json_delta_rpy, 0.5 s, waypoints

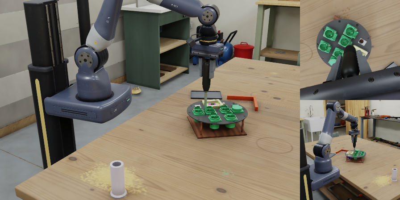R 532 55 219, 0 1 -100, -97 26 0, 31. Base. Camera 859 -1240 652, -37 85 -38, 92 39 -2

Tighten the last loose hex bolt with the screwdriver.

{"arm": {"position": {"x": 0.1, "y": -0.2, "z": 12.4}, "rotation": {"roll": -0.2, "pitch": -0.3, "yaw": 2.9}, "grip": 0.00}, "base": {"forward": 0.0, "left": -0.2, "turn_left": 0.0}}
